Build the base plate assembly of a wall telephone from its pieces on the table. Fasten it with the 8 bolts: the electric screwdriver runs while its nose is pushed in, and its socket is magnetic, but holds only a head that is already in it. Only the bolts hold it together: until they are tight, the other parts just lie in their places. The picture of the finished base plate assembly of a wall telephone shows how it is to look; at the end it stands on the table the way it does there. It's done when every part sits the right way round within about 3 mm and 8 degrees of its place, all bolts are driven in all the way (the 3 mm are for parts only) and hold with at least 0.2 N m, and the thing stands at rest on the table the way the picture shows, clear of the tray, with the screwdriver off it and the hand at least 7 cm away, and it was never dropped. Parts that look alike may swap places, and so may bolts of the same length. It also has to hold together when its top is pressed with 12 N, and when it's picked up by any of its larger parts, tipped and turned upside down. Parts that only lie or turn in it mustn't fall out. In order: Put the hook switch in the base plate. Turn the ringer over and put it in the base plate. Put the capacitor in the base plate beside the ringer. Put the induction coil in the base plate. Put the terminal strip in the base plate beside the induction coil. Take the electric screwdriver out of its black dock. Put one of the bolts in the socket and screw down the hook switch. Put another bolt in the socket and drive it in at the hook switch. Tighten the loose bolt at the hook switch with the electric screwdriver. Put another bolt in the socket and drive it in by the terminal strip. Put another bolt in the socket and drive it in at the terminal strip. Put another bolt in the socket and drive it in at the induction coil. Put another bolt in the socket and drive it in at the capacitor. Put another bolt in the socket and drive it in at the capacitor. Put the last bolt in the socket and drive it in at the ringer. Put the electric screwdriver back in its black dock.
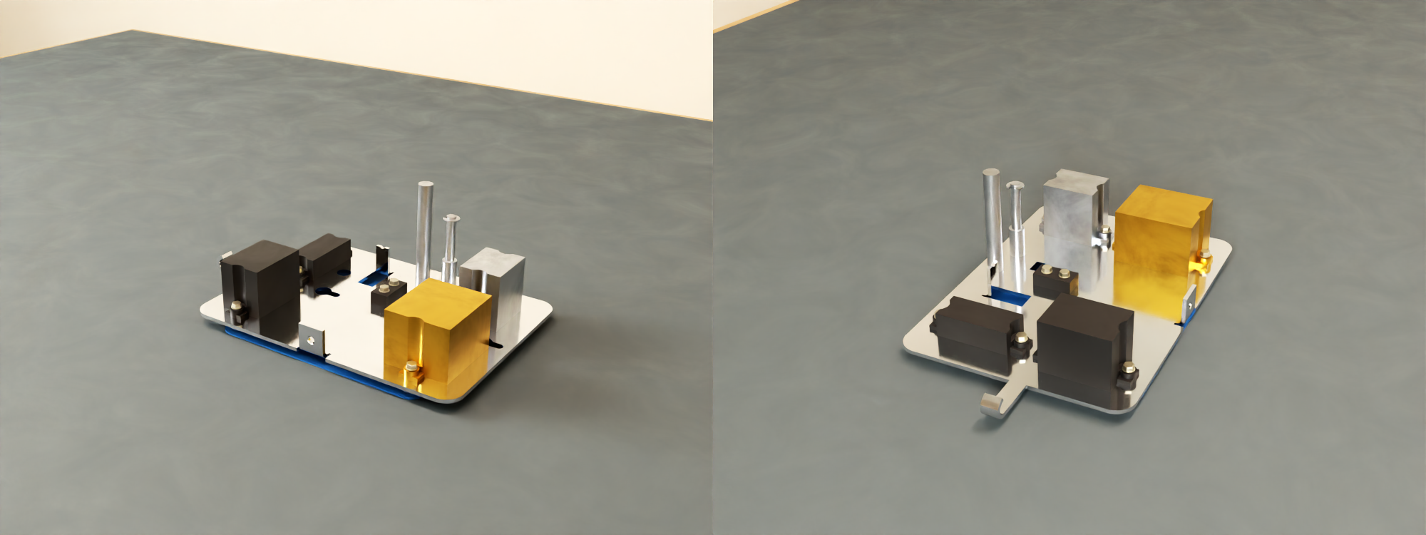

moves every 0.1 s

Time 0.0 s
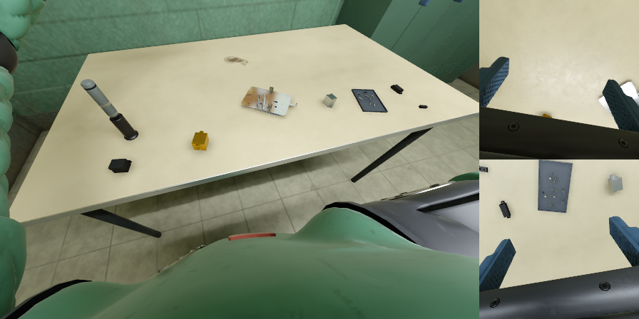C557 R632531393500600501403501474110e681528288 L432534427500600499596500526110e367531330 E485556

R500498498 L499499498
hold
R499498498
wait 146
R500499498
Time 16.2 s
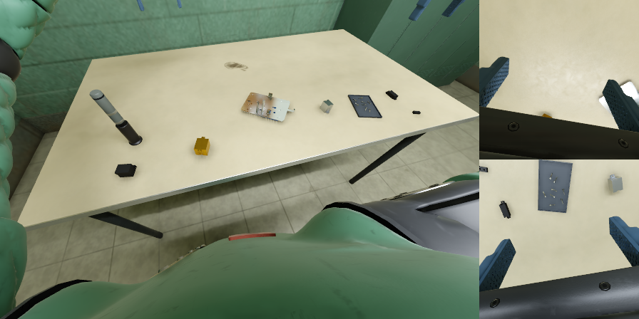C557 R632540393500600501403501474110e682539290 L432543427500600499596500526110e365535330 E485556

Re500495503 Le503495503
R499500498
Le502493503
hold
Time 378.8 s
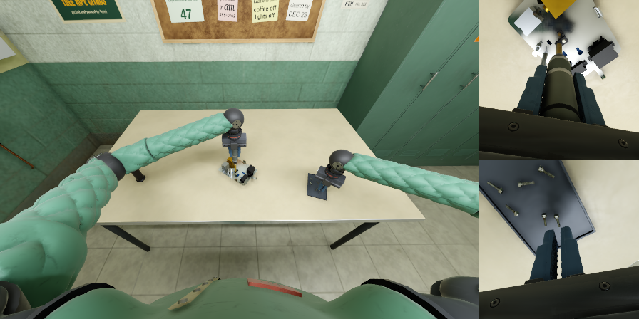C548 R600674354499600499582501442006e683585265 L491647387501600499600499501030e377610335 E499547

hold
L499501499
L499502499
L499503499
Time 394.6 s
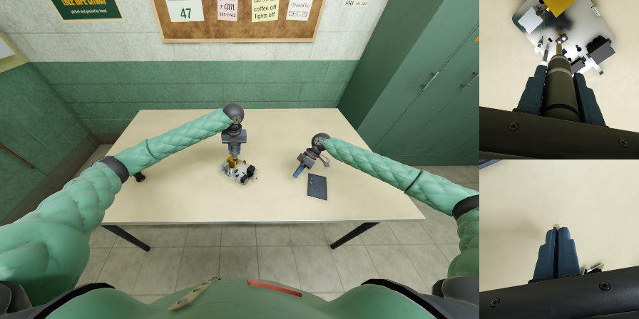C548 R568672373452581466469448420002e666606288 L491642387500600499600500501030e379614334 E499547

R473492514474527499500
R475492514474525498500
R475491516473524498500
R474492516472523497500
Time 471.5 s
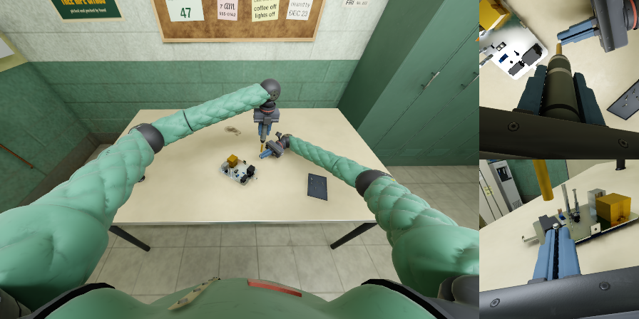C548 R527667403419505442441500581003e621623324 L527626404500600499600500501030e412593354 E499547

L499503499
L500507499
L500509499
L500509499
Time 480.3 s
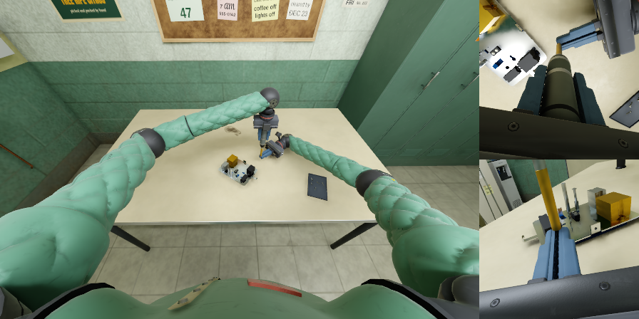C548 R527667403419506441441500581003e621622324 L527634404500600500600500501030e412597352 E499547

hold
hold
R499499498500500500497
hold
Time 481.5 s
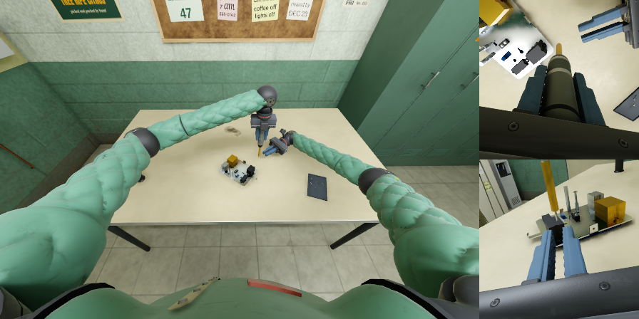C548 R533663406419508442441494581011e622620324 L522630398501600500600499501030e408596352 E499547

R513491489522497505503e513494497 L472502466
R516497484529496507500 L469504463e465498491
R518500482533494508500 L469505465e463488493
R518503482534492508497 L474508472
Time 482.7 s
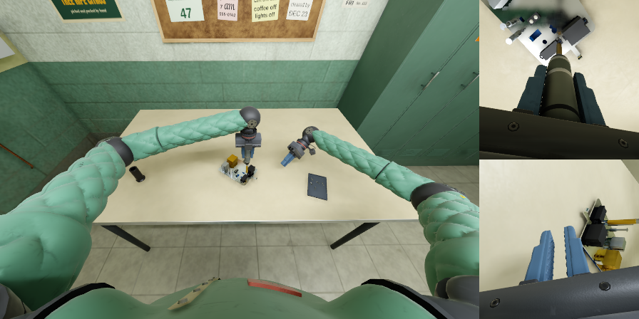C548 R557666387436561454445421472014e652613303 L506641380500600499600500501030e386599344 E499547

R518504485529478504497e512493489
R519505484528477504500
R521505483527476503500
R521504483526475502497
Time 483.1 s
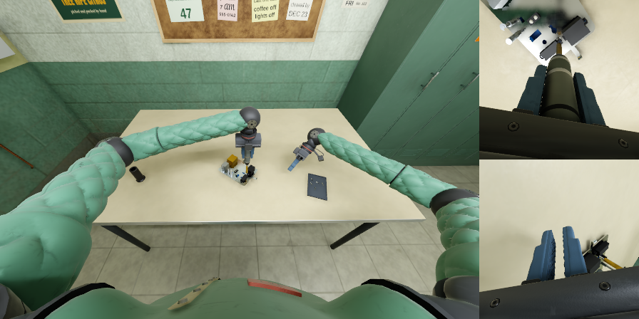C548 R564669381445574461463436432011e659609295 L506642380500600499600500501030e386600344 E499547

R522503483525473501500
R520502484523473501504
R520502484522472500500e513489488
R519502484522470499500
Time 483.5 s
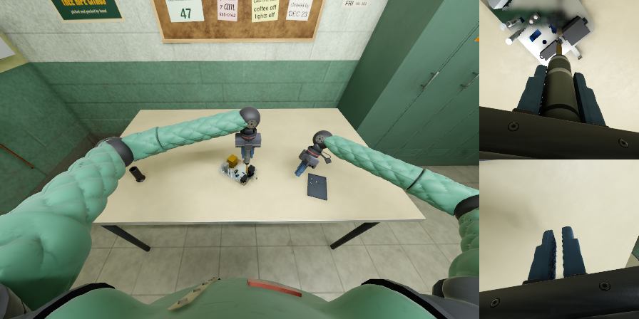C548 R574671373460587471503469405009e666604288 L506641381500600499600500501030e386599344 E499547

R519502484521470498500
R518502484519470497500
R519502483518468496500
R518502484517467496500
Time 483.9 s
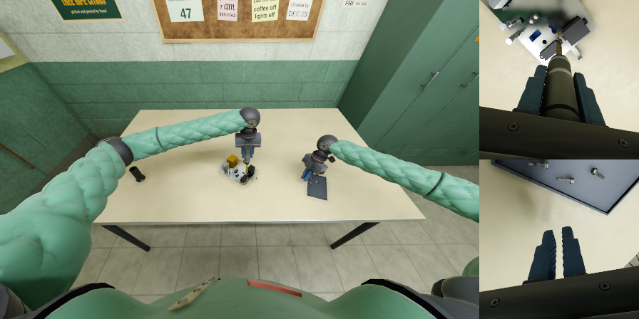C548 R582673367475595482545495411009e672598281 L506641381500600499600500501030e386600344 E499547

R519501484515467495500
R520501483514467493500
R520500484513468492500
R519500485511469492500
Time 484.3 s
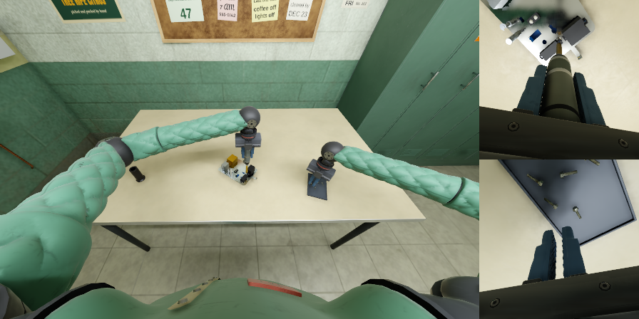C548 R591674361491599493581504442009e678592274 L506641381500600499600500501030e386600344 E499547

R516499487508473493500
R511499491505482495500
R506498494503489496500
R502499497502495498500
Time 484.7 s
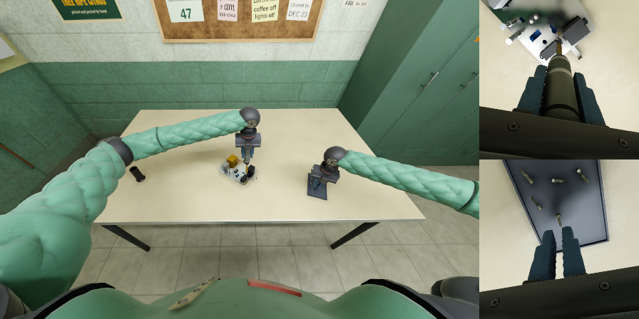C548 R595674358498600499593501463009e680589270 L506641381500600499600500501030e386600344 E499547

hold
R499498499500500500500
R499498499
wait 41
L500499499
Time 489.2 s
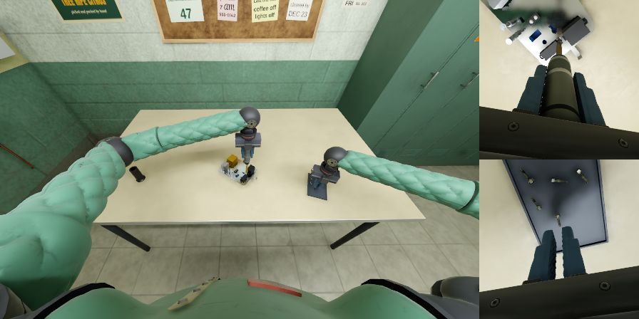C548 R596674358498600499593501464009e680588270 L506641381500600499600500501030e386600344 E499547

L500500498
L500501498
L500502498
L500502498
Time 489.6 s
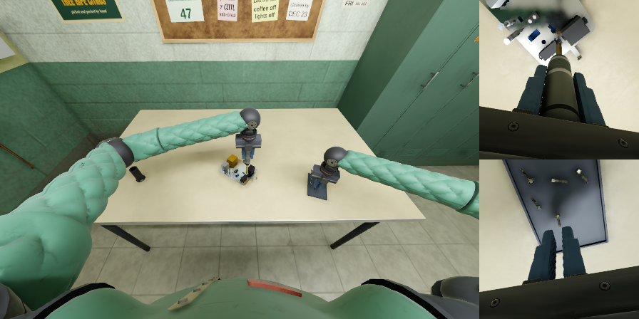C548 R596674358498600499593501464009e680588270 L506643381500600499600500501030e386600344 E499547

L500502499
L499501499
L499501499
L499501499
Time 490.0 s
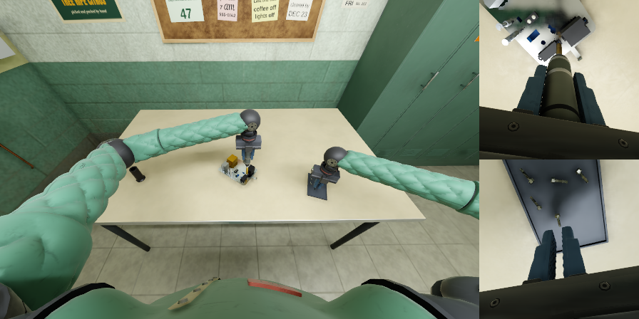C548 R596674358498600499593501464009e680588270 L507644381500600499600500501030e386601344 E499547

L500502499
L500502499
L500501500
L499501500
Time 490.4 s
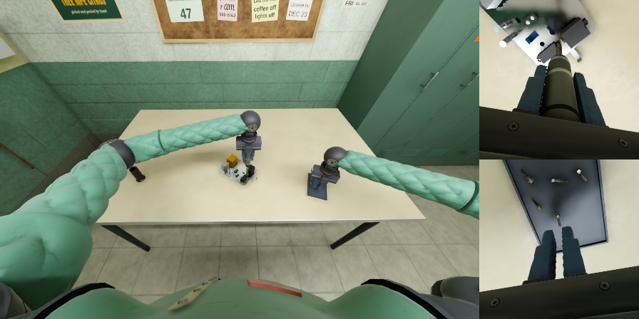C548 R596674358498600499593501464009e680588270 L507646381500600499600500501030e386602344 E499547

hold
L499500499
hold
hold
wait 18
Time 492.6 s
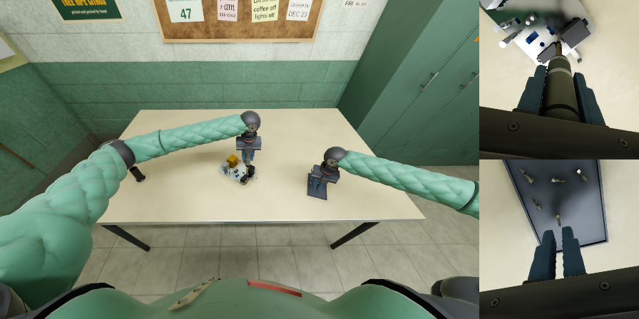C548 R596674358498600499593501464009e680589270 L507646381500600499600500501030e387602344 E499547

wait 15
L500499499
L500498498
L500497498
L499496498
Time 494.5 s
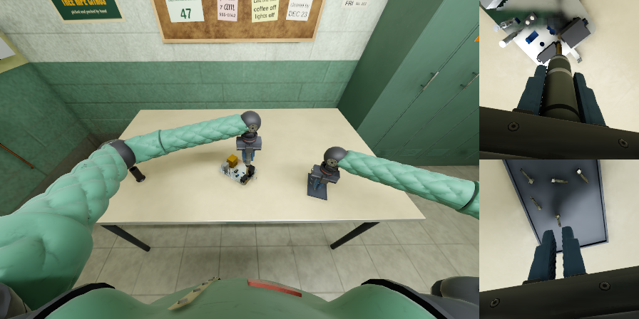C548 R596674358498600499593501464009e680588270 L507646381500600499600500501030e387602344 E499547

L499497498
L498498498
L499500498
L499500499e503499502
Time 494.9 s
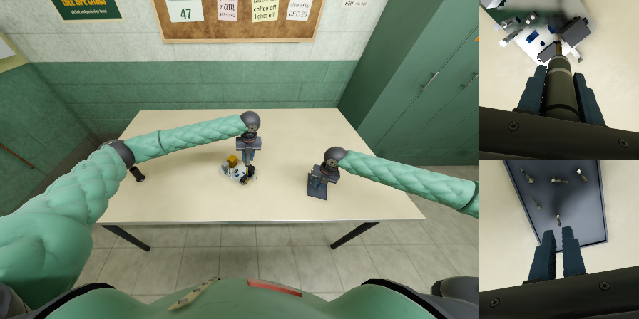C548 R596674358498600499593501464009e680588270 L507646380500600500600500501030e386602343 E499547

Re498500506 L499500499
L499501499
hold
hold
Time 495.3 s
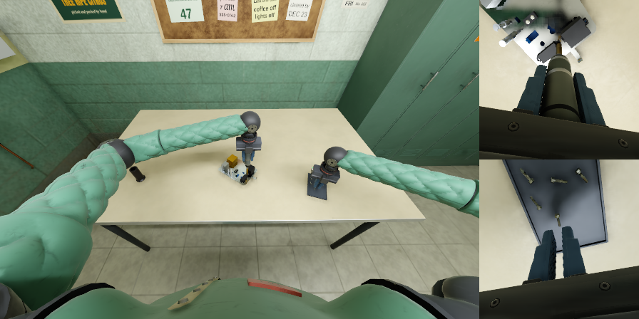C548 R596674358499600499593501464009e681587270 L507646381500600500600500501030e386601344 E499547

L499498499
hold
hold
hold
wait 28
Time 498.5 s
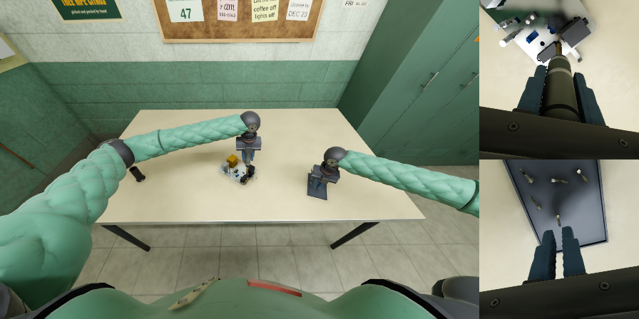C548 R596674358498600499593501464009e680587270 L507646381500600499600500501030e386601344 E499547

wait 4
L499498499
L500497499
L500496499
L499496499
L499497500
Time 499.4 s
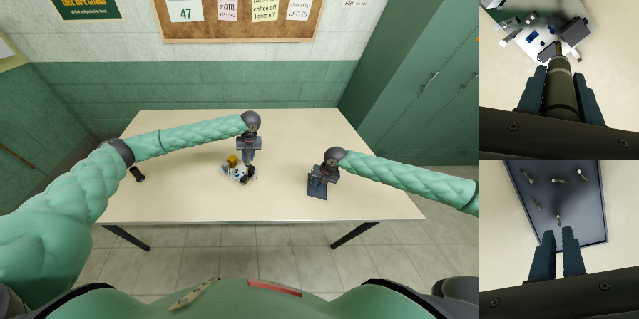C548 R596674358498600499593501464009e680587270 L507646380500600499600500501030e386601344 E499547

hold
L499499500
L498500499
hold
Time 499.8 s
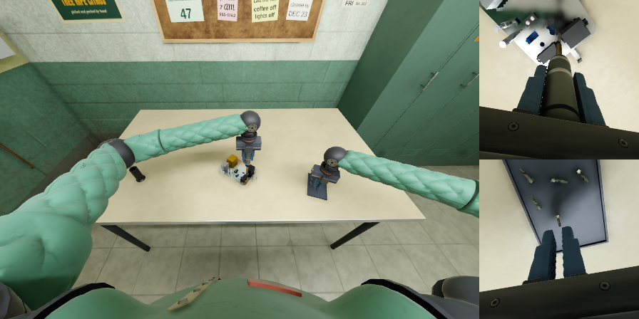C548 R596674358498600499593501464009e680587270 L507646381500600499600500501030e386601344 E499547

L499500498
hold
hold
L499499499
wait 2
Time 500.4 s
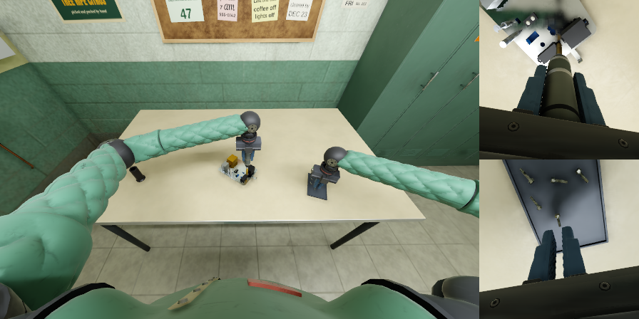C548 R596674358498600499593501464009e680587270 L507646381500600500600500501030e386601344 E499547

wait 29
L499500499
L499501499
L499502499
L499503499
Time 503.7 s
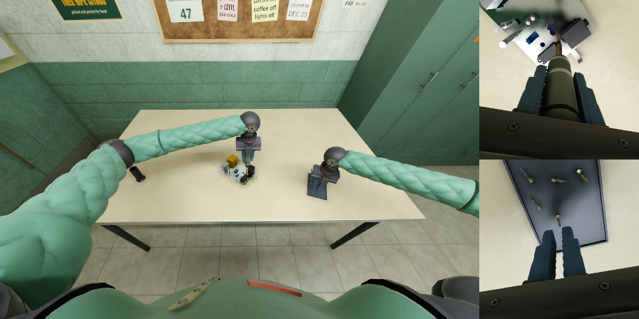C548 R596674358498600499593501464009e680588270 L507647381500600500600500501030e386602344 E499547

hold
hold
L499502499
L499503499
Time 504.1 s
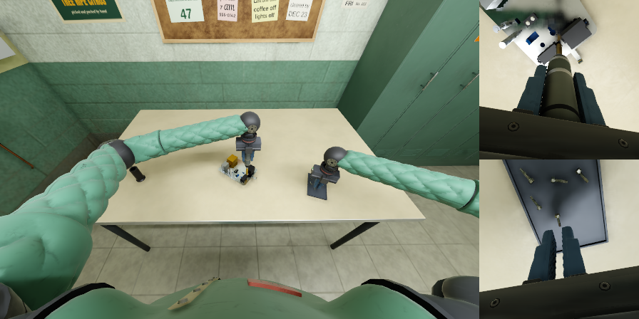C548 R596674358498600499593501464009e680588270 L507647381500600499600500501030e386602344 E499547

hold
L499503498
hold
hold
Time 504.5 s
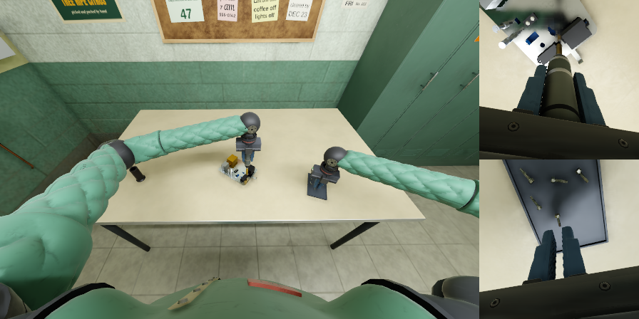C548 R596674358498600499593501464009e680588271 L507647381500600500600500501030e386602344 E499547

L499503499
hold
hold
L499503499
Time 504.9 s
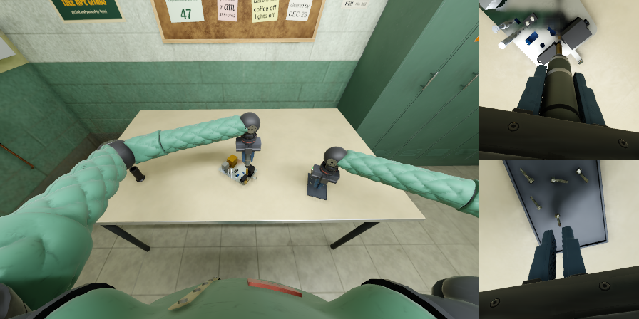C548 R596674358498600499593501464009e680588271 L507648381500600500600500501030e386602344 E499547

hold
hold
hold
L499503498
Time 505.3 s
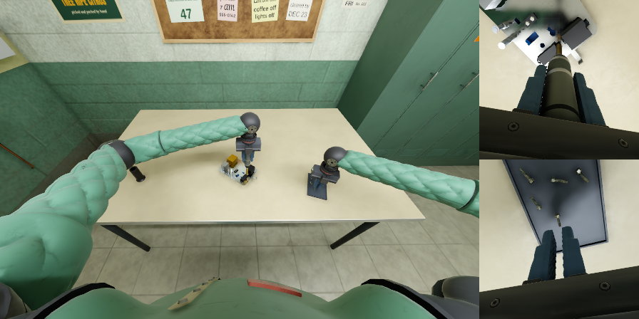C548 R596674358498600499593501464009e680588271 L507648381500600499600500501030e386602344 E499547

hold
L499504499
hold
hold
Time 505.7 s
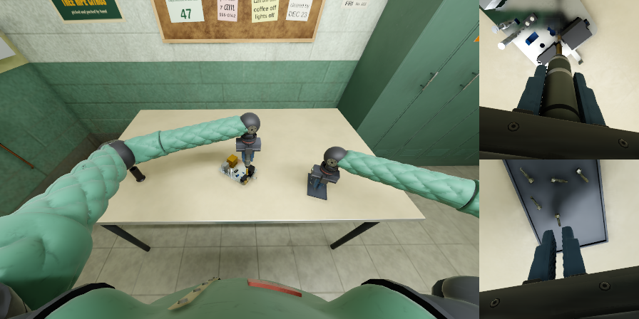C548 R596674358498600499593501464009e680588271 L507648381500600499600500501030e386602344 E499547

hold
hold
hold
hold
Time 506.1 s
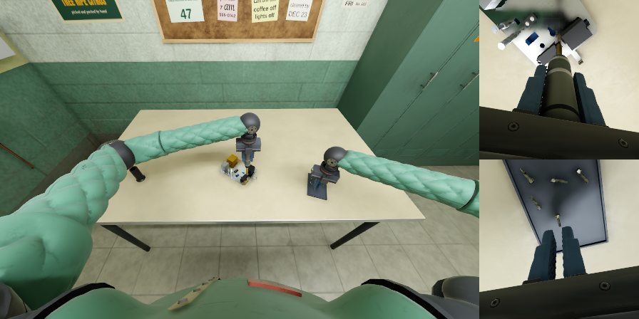C548 R596674358498600499593501464009e680588271 L507648381500600499600500501030e386602344 E499547

L499503498
L499504498
hold
L499503499
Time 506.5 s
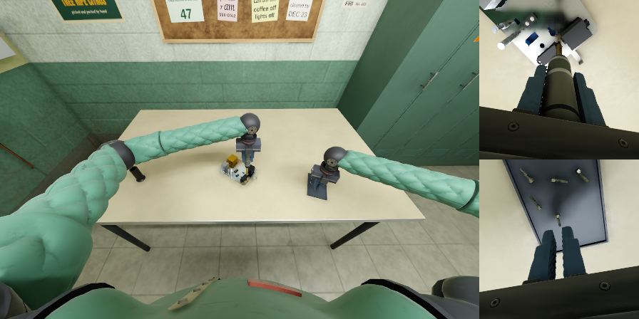C548 R596674358498600499593501464009e680588271 L507648381500600500600500501030e386603344 E499547

hold
hold
L499504499
hold
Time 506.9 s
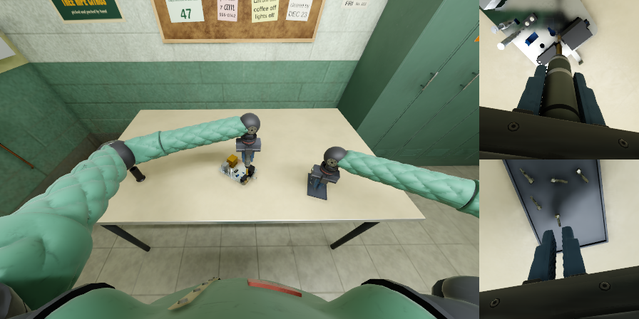C548 R596674358498600499593501464009e680588271 L507649381500600499600500501030e386603344 E499547

hold
hold
hold
hold
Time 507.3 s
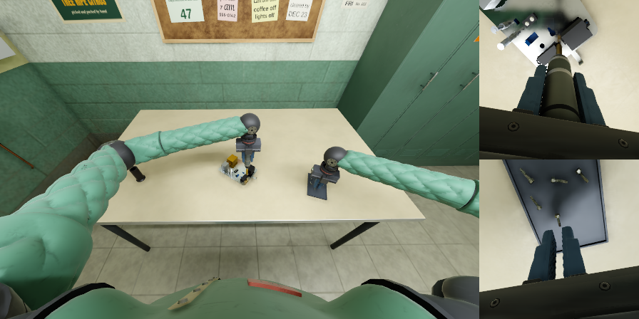C548 R596674358498600499593501464009e680588271 L507649381500600499600500501030e386603344 E499547

hold
hold
L499504498
hold
